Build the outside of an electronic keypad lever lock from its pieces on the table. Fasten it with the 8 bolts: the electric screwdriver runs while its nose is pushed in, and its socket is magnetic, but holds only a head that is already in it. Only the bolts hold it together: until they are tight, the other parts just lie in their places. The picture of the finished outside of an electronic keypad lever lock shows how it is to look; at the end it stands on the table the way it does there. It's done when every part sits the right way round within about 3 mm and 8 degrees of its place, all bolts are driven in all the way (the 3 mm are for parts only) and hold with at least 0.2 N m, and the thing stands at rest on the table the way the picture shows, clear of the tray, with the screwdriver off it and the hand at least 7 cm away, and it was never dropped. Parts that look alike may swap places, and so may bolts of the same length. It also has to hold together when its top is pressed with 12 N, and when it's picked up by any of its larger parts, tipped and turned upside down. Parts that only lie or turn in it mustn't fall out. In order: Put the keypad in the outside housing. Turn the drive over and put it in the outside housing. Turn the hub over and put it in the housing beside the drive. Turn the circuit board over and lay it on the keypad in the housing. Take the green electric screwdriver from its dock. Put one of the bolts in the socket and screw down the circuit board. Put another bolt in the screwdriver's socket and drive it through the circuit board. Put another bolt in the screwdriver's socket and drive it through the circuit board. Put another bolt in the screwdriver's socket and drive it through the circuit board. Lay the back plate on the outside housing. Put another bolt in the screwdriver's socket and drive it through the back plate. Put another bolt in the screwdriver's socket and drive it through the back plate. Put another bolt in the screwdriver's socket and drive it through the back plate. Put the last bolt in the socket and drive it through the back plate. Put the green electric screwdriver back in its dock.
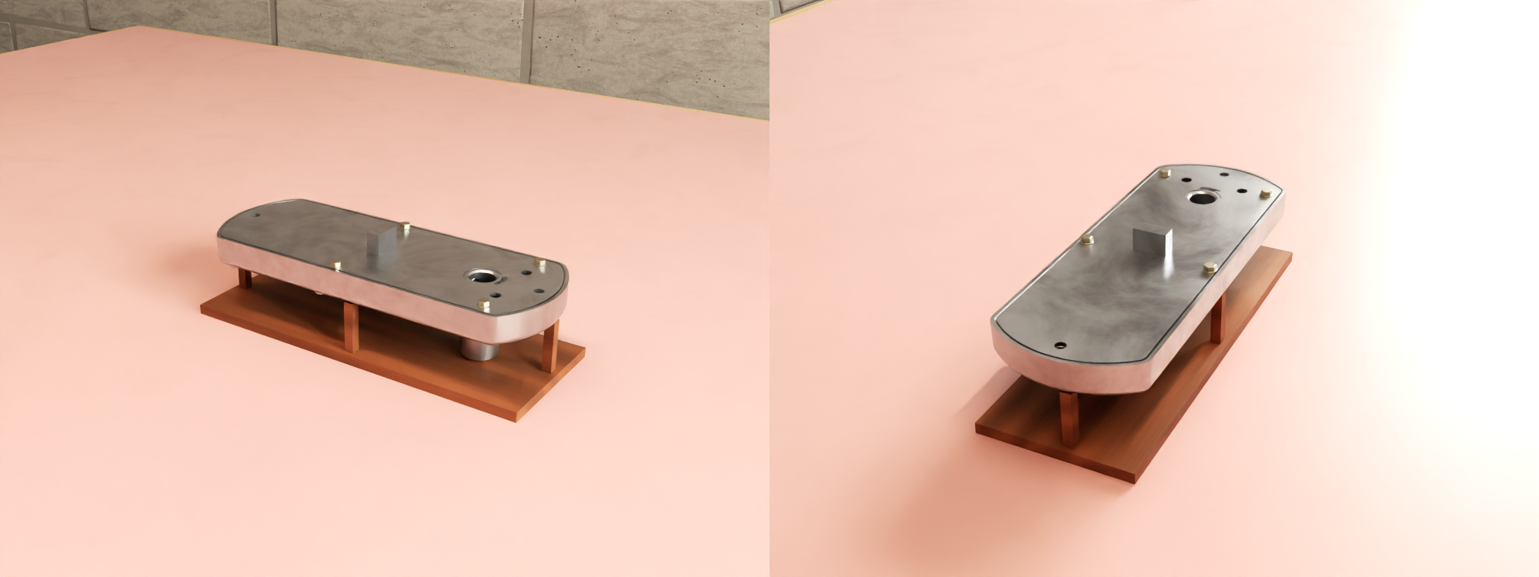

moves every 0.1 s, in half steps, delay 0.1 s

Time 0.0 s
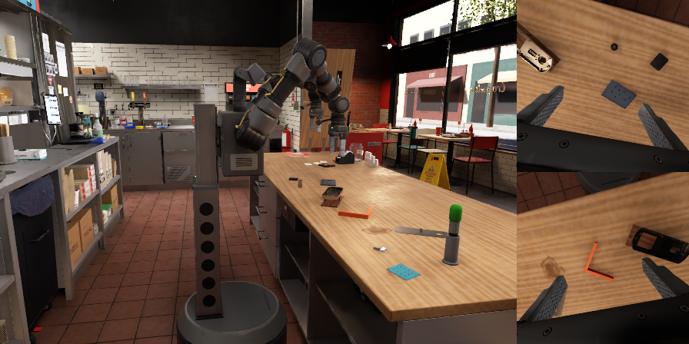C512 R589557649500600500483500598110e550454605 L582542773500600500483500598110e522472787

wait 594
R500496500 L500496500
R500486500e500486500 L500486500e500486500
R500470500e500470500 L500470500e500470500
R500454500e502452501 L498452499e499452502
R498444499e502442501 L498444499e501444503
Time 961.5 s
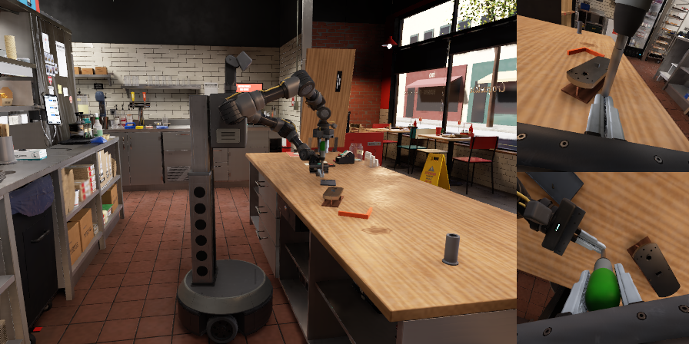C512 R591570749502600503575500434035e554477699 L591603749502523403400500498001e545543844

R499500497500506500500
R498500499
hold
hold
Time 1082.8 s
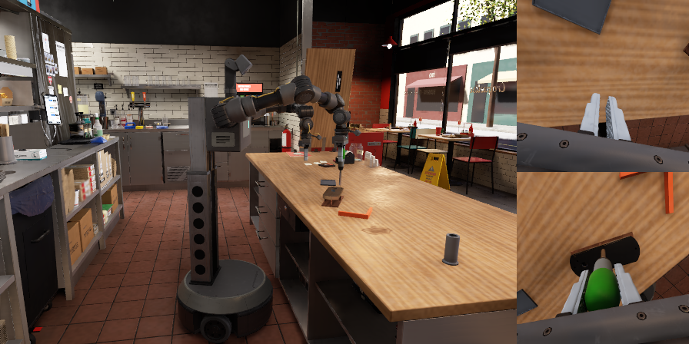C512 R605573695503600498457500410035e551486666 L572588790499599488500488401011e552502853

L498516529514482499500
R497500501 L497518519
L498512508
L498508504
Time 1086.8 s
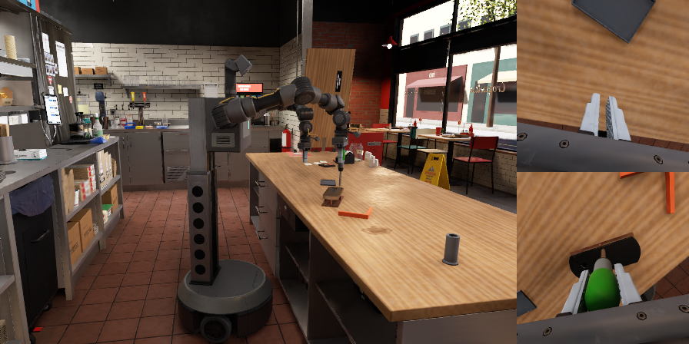C512 R605574695503600498457500410035e551487665 L572592797500600500514500401011e554499850

hold
hold
hold
hold
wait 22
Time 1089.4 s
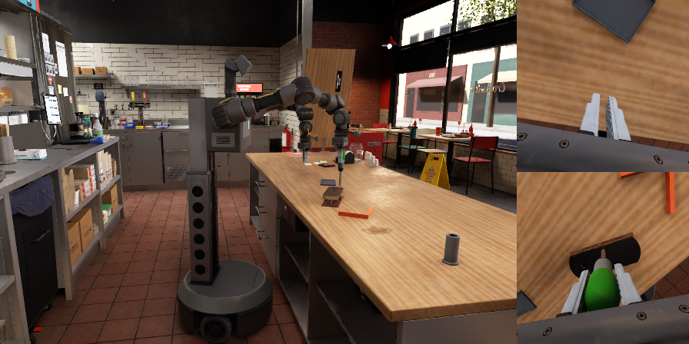C512 R605574695503600498457500410035e551487665 L572592797500600500514500401011e554499850

hold
hold
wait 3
R500500500
R500504500
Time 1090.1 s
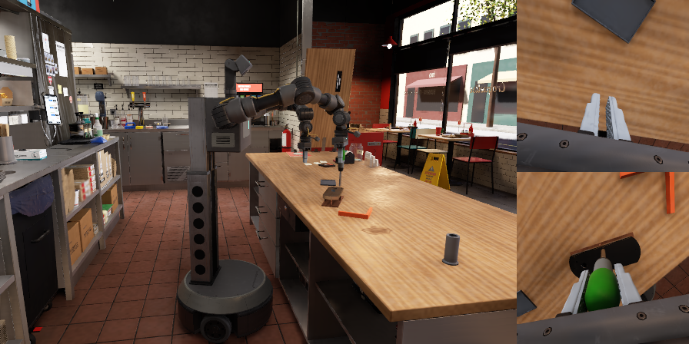C512 R605574695503600498457500410035e551487665 L572592797500600500514500401011e554499850

R500512500
R502518501
R503522499
R502518501499500502500
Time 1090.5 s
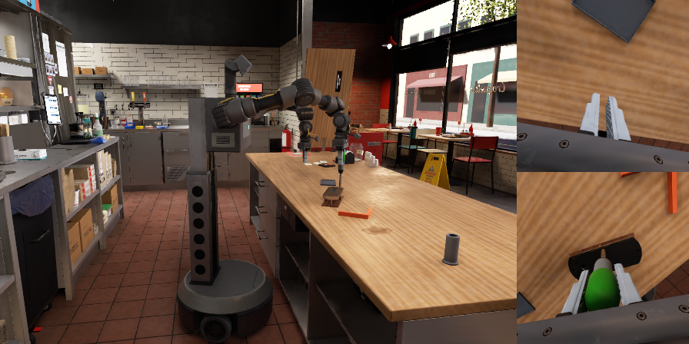C512 R606577695503600498457500410035e551489666 L572592797500600500514500401011e554499850

R500512500
R499506502498500499500
R498504499
R498502499501500498500 L498500499
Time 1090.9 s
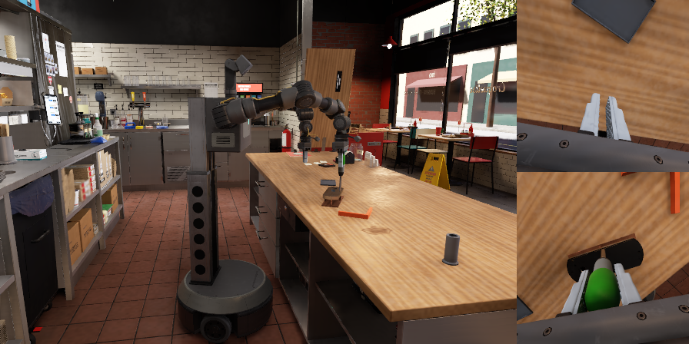C512 R606580695503600498457499409035e552491667 L572592797500600500514500401011e554499850

R499500497503500499500
R498500499
hold
R496500498
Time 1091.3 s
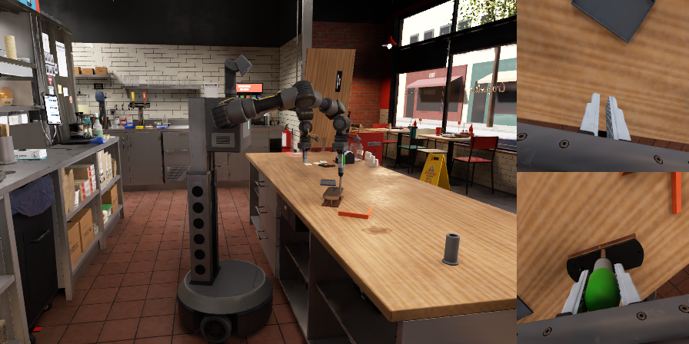C512 R606581695503600499457500410035e552491665 L572592797500600500514500401011e554499850

R498500499
R498504499
R502504501
R503504499
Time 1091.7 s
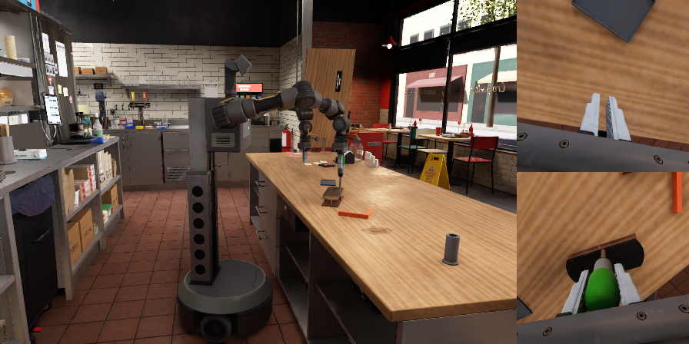C512 R605582695503600499457500409035e552492665 L571592797500600500514500401011e554499850

R504502502
R500502504
R496502503
R496502500
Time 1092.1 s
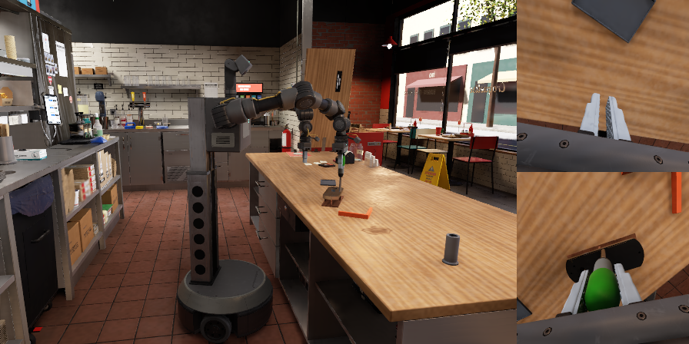C512 R605582695503600498457499410035e552492666 L571592797500600500514500401011e554499850

R497502496
R500502496
R502502496
R503502499
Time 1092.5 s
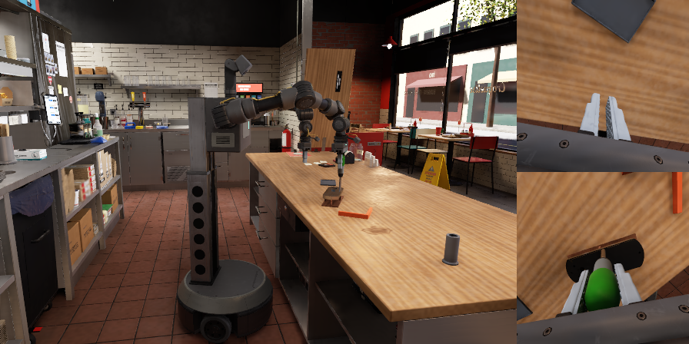C512 R605582695504600499458501409035e552492664 L571592797500600500514500401011e554499850

R501502503
R499502502
hold
hold
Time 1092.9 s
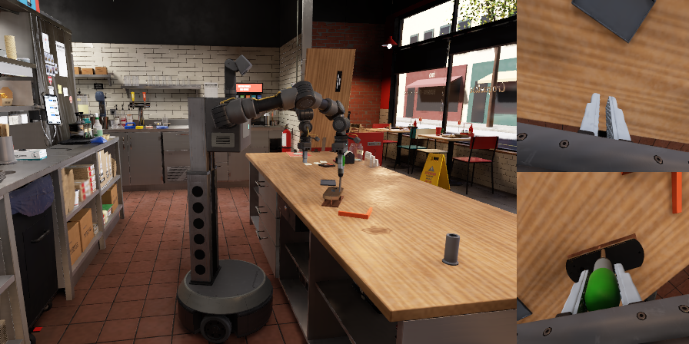C512 R605582695504600498457500410035e552492665 L571592797500600500514500401011e554499850

hold
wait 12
R498506499
R498508499
R500508500
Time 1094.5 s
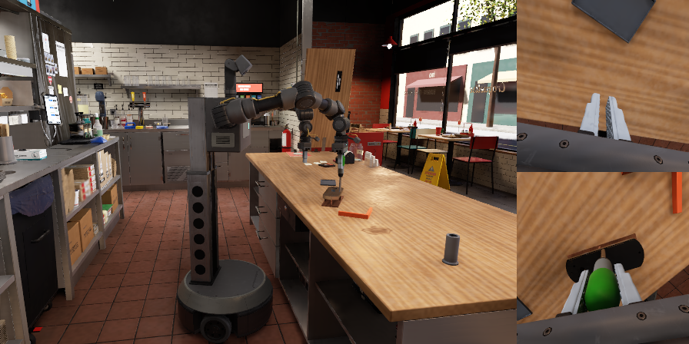C512 R605582695504600498457500410035e552492665 L571592797500600500514500401011e554499850

R500508500
hold
R500508500
R500510500
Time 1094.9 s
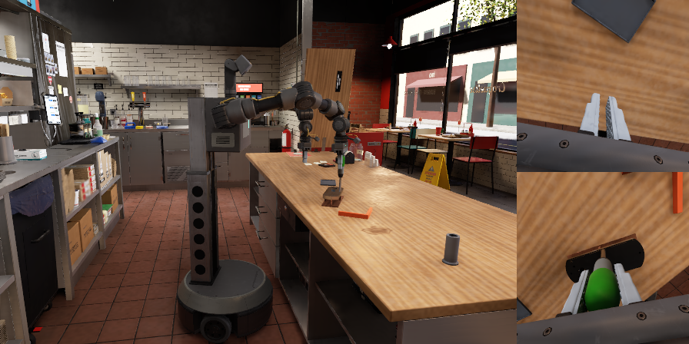C512 R605582695504600498457500410035e552492665 L571592797500600500514500401011e554499850

hold
hold
hold
R500510500
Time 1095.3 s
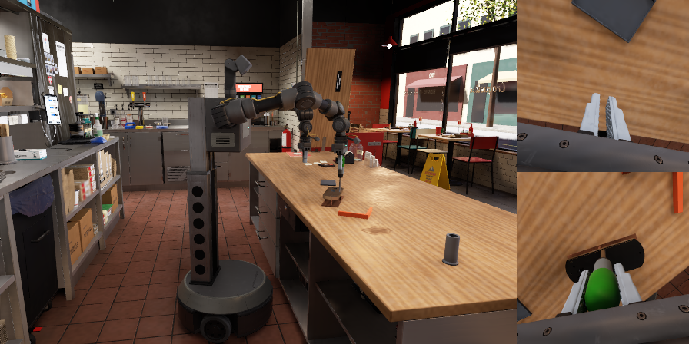C512 R605582695504600498457500410035e552493665 L571592797500600500514500401011e554499850

hold
R500510500
R500510500
hold
